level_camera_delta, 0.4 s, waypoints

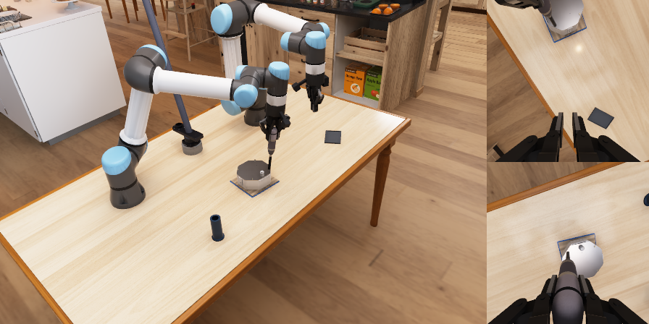R 54 851 1383, -12 99 2, -89 -9 -45, 31. L 234 792 1498, 0 100 -1, -28 1 96, 13. Camera 1093, -4 58 82, 100 8 0

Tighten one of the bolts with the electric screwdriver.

R489500505497500495490 L500500500
